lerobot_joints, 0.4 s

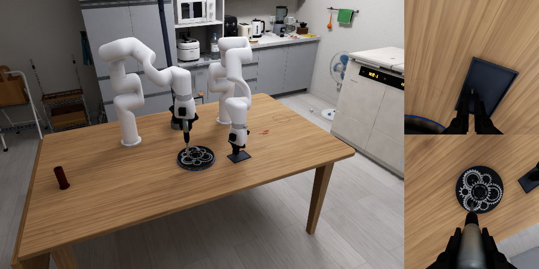R joints 9 -6 25 120 3 66 -114, 423 -75 243, -1 0 -100, 55 84 -1, 34. L joints 17 11 1 141 8 25 127, 464 197 39, 4 -7 -100, 90 44 0, 8. Camera 1560 -420 902, -80 30 -52, 37 93 -3
{"right_j1.pos": 9.4, "right_j2.pos": -5.6, "right_j3.pos": 24.6, "right_j4.pos": 120.0, "right_j5.pos": 2.9, "right_j6.pos": 65.6, "right_j7.pos": -114.3, "right_grip.pos": 38, "left_j1.pos": 16.8, "left_j2.pos": 10.6, "left_j3.pos": 0.7, "left_j4.pos": 141.0, "left_j5.pos": 7.6, "left_j6.pos": 25.4, "left_j7.pos": 126.7, "left_grip.pos": 9}

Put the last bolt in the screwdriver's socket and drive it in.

{"right_j1.pos": 9.4, "right_j2.pos": -5.4, "right_j3.pos": 24.6, "right_j4.pos": 119.4, "right_j5.pos": 2.8, "right_j6.pos": 66.1, "right_j7.pos": -114.2, "right_grip.pos": 25, "left_j1.pos": 17.0, "left_j2.pos": 10.8, "left_j3.pos": 0.6, "left_j4.pos": 140.9, "left_j5.pos": 7.0, "left_j6.pos": 25.4, "left_j7.pos": 126.8, "left_grip.pos": 10}
